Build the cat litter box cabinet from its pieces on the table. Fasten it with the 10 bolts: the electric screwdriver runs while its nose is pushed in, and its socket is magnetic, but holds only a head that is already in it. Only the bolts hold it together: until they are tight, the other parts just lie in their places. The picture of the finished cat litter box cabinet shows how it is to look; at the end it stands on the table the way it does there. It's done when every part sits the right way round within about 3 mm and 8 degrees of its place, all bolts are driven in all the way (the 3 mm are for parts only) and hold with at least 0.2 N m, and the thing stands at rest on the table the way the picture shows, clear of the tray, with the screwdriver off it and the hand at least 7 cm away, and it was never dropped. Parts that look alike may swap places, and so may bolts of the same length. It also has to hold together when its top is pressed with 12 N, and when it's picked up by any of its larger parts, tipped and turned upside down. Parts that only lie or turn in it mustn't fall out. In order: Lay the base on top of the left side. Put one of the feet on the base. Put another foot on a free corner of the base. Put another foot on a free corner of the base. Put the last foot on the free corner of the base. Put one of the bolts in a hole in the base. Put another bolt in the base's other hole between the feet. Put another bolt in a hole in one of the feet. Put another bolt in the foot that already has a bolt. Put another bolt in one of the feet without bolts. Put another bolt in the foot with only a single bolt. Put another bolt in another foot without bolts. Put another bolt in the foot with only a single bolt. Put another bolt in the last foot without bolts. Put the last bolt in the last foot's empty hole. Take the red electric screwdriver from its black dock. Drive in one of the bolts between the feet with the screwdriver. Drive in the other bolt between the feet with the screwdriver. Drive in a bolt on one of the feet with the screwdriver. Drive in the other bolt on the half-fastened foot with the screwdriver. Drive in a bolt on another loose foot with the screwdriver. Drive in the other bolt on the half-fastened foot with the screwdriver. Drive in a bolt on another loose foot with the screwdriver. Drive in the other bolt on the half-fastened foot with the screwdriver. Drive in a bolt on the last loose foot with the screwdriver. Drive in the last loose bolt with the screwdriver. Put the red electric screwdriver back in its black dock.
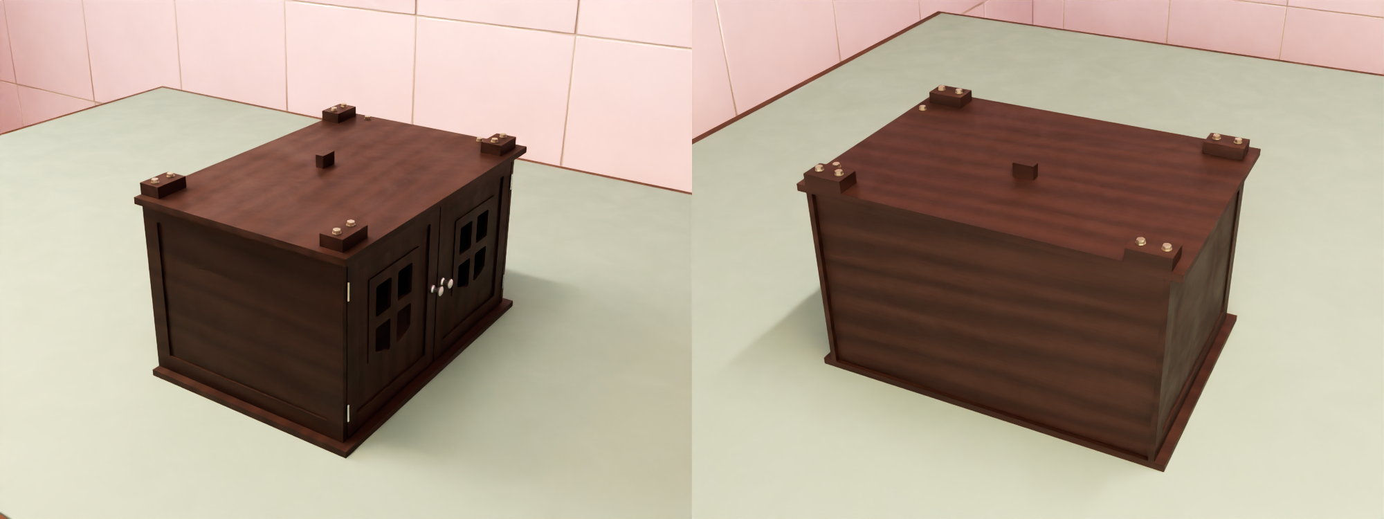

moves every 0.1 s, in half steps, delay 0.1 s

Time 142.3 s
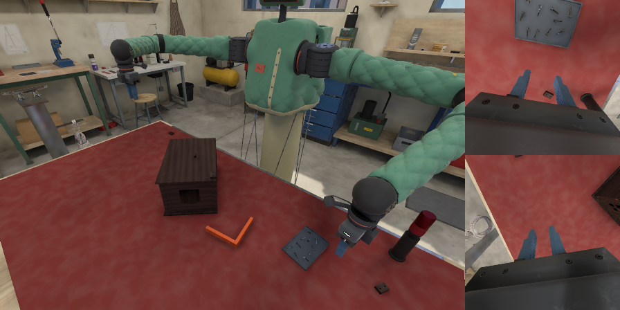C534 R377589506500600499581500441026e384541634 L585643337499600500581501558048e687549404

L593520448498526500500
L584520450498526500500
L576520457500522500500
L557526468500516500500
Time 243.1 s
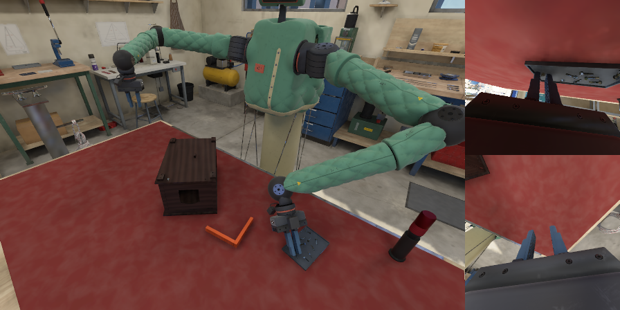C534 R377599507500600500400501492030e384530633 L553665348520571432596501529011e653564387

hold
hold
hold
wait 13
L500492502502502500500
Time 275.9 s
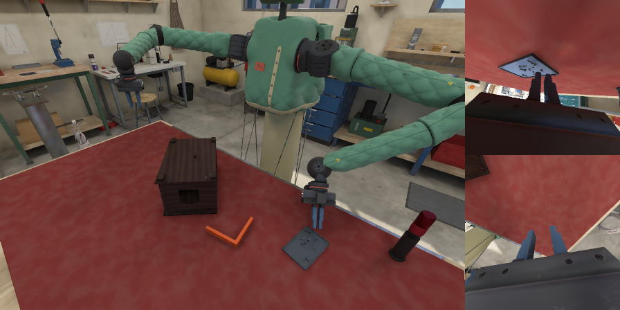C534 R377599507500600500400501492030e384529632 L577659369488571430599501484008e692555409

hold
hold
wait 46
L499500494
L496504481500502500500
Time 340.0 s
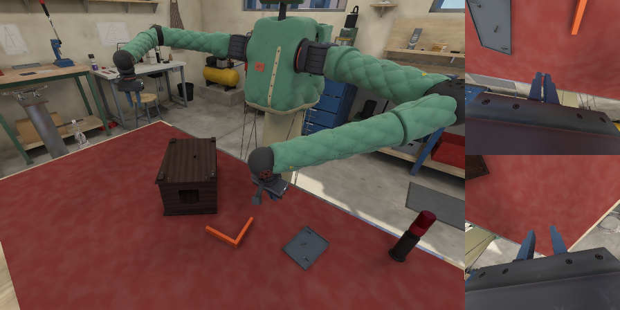C534 R377599507500600500400500492030e384529633 L537634385529592526428503570006e641544381

L428444553481498518500
L430442553482498516500
L429442555484500517500e447480487
Re495506485 L425444556484500517500
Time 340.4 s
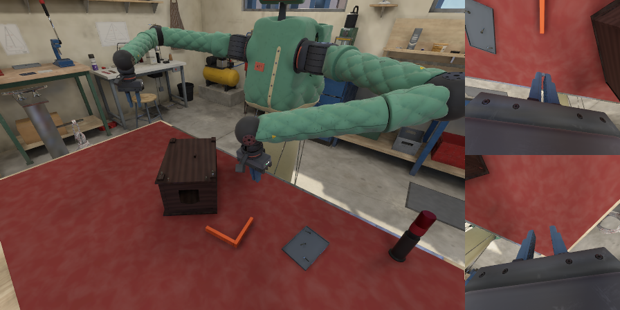C534 R377599507500600500400500492030e384529633 L521623396517598513427503569006e635540380

L425450556482498516500e435478488
Re497514487 L422460557482498516500
L419454557481500518500
L418468558483500519500
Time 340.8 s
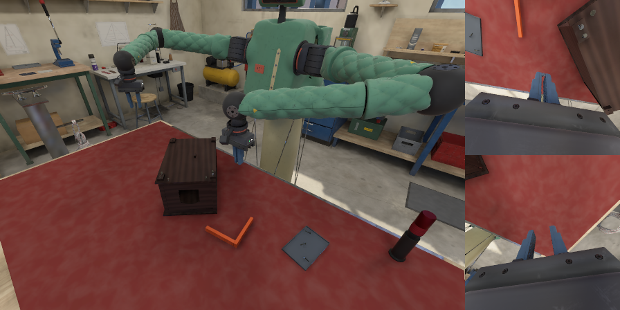C534 R377600508500600500400500492030e384532633 L505612408505600500427504568006e623535378

L417486562483500519500
L415490562481500518500
L413496561481500518500e391500499
Re495500485 L416498560481500518500
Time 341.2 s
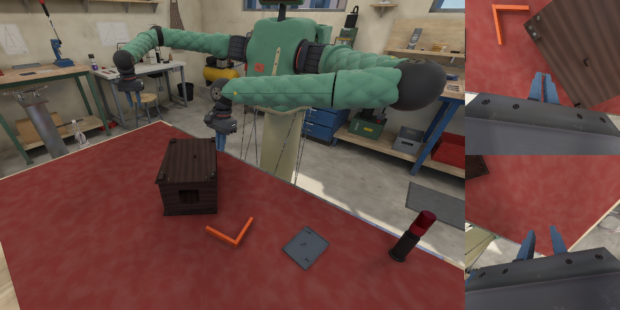C534 R377599508500600500400500492030e384530633 L487608420493599488426503567006e605532377

L418500558481498518500e389502508
Re495506486 L420502561484498517500
L415496562483500519500
L415502562481500518500e381512525
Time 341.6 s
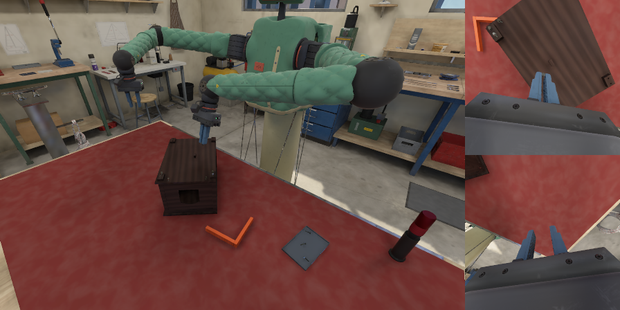C534 R377599507500600500400500492030e384529633 L469608433481595475425502566006e582531378

L415498562481500518500
L415498564481500518500e380508537
L416498560481500518500
L419500557484500517500e393512544
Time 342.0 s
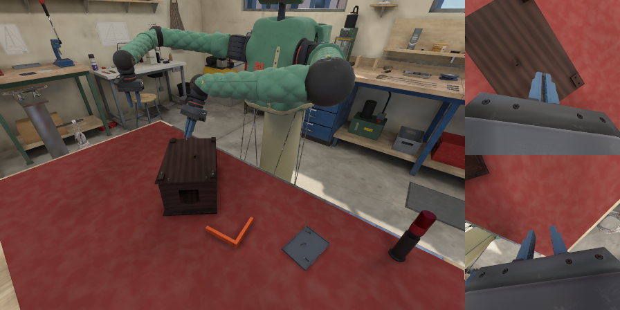C534 R377599508500600500400500492030e384530633 L450609446470588463425502566006e558533385

Re495494485 L428504551486500515500
L448516537489500512500
L474524521492500508500
L494530509
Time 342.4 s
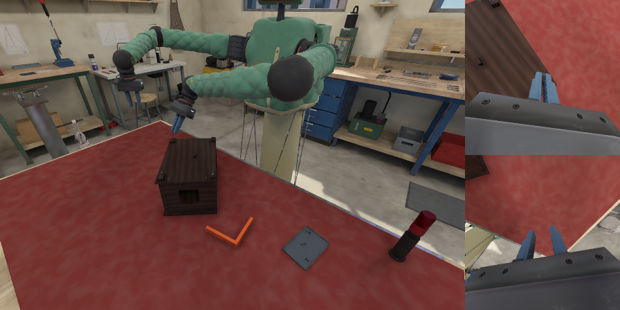C534 R377599507500600500400500492030e384529632 L435610457461580454424501565006e539533393

hold
hold
hold
hold
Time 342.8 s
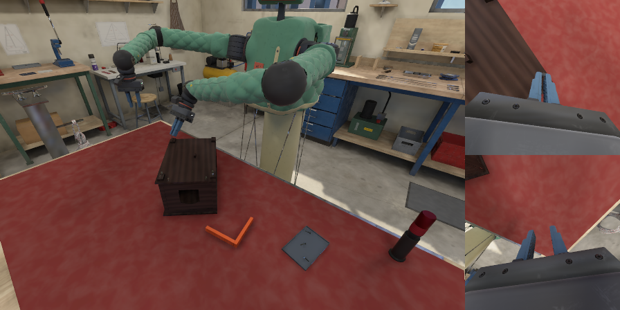C534 R377599507500600500400500492030e384530632 L434614458460578453424500565006e537536394

hold
hold
hold
hold
hold
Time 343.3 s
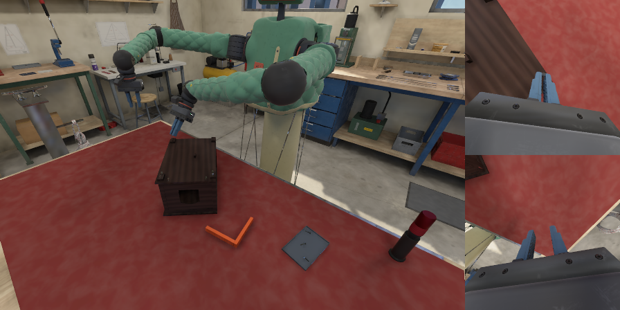C534 R377599508500600500400500492030e384530633 L434614458460578453424500565006e537536394

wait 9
L502500500
L502506500
L504508501
L504508499
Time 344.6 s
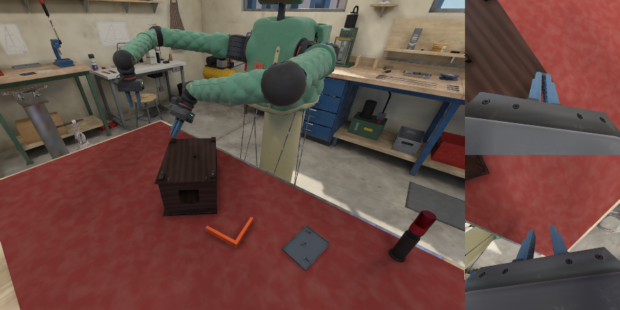C534 R377599508500600500400500492030e384530633 L433615458460578453424500565006e537537394

L504506499
L504506501
L503504503
L501504502
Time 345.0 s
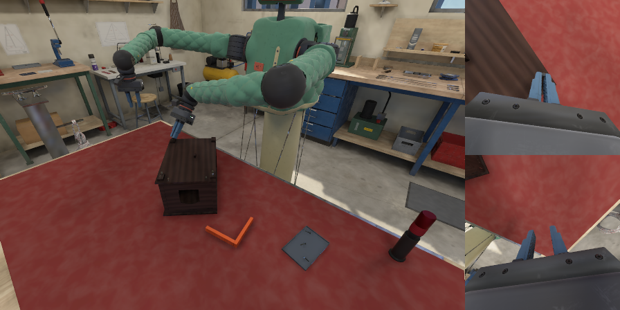C534 R377599508500600500400500492030e384530632 L434617458460578453424500565006e537538394

hold
L502500499
hold
L504498499
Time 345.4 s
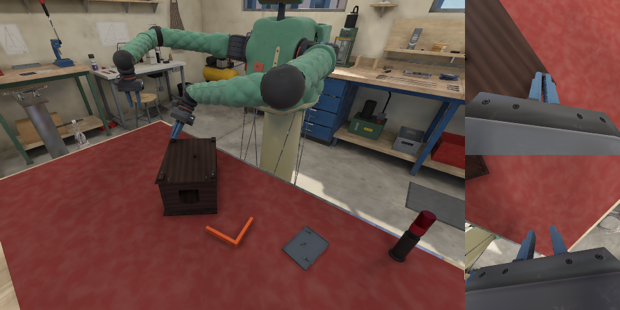C534 R377599508500600500400500492030e384530633 L434618458460579453424500565006e537539395

hold
L503496503
L503498503
L502500500
hold
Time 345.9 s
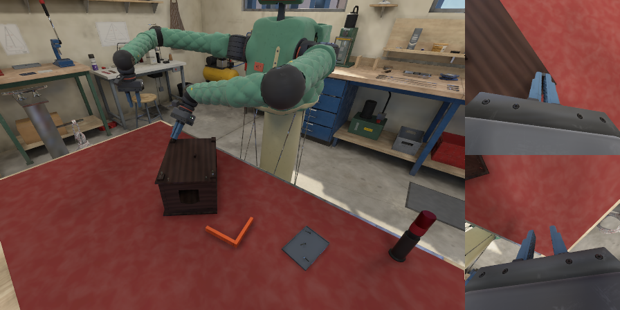C534 R377599508500600500400500492030e384530633 L434618458460578453424500565006e537539395

hold
hold
L504498501
hold
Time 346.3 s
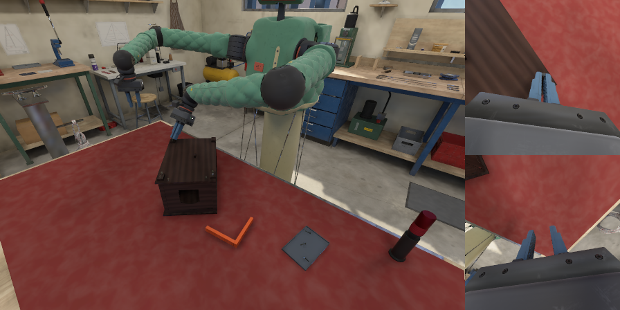C534 R377599508500600500400500492030e384530632 L434618458460579453424500565006e537540394

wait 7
L502498500
L504500501500500500515
L504500501500500500505
hold
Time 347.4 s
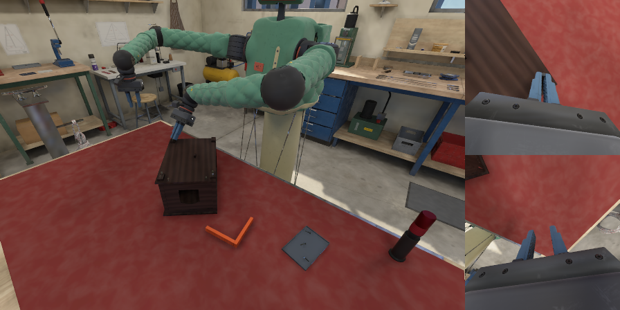C534 R377599508500600500400500492030e384530633 L434619458460579453424500565006e537540395

hold
L502494500
L502478500
L507464498501498502500
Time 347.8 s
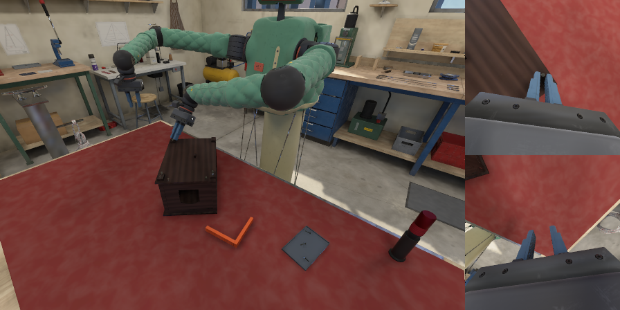C534 R377599508500600500400500492030e384530633 L434619458460579453424500565011e537540394

L524462485504492507500e528490486
Re497502487 L545470474509486513500
L563480462515480516500
L570488455518476519500
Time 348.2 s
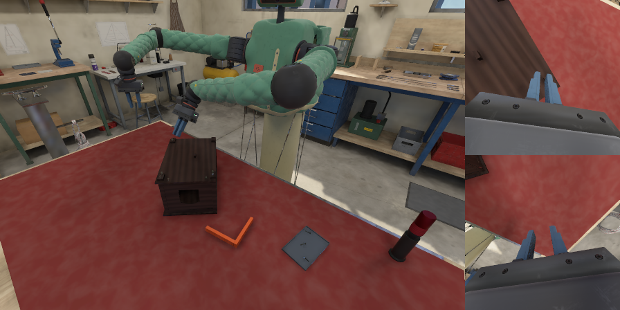C534 R377599508500600500400500492030e384531633 L439612454458578454420493560011e543538391

L575504454518474519500e595544463
Re495502486 L572500456518474521500
L572498458518474519500
L572494456520474519500
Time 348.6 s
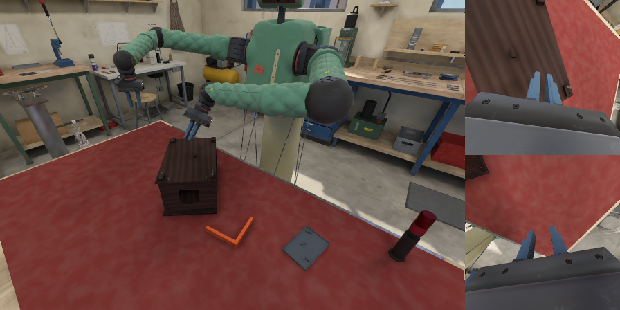C534 R377599507500600500400500492030e384531633 L454612444456578457413474542011e564544383

L577504455520474519500e614542478
Re495500485 L573496452520474521500
L573496452520474519500e615526491
Re495508486 L573500452521476517500
